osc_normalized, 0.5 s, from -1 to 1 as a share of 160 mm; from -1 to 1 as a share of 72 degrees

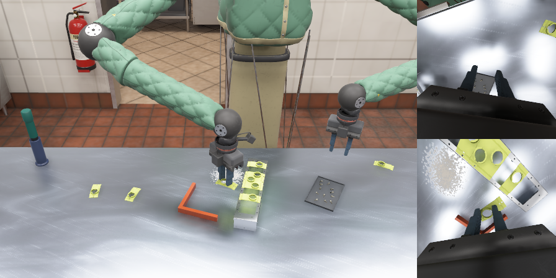R 692 -182 96, 0 1 -100, 78 62 0, 25. L 533 223 99, 1 -1 -100, 46 89 -1, 40. Base. Camera 1618 -222 877, -83 -1 -56, -1 100 0

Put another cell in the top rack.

[0.279, 0.361, -0.129, -0.005, 0.004, 0.174, 0.65, -0.138, 0.639, -0.117, 0.003, -0.002, -0.189, 0.32, 0.000, 0.000, 0.000]
